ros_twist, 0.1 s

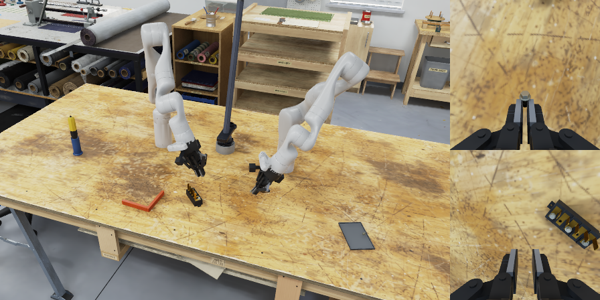R 454 31 167, 0 39 -92, -16 -91 -38, 15. L 429 272 120, 0 -47 -88, -92 -35 19, 4. Camera 1671 512 1078, -81 -25 -53, -31 95 3

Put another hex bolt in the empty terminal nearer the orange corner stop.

right_twist: {linear: {x: -0.006, y: 0.001, z: 0.034}, angular: {x: 0.20, y: 0.62, z: -1.31}}
right_gripper: {position: 0.015}
left_twist: {linear: {x: 0.030, y: -0.218, z: 0.026}, angular: {x: -0.25, y: -0.29, z: -0.44}}
left_gripper: {position: 0.000}
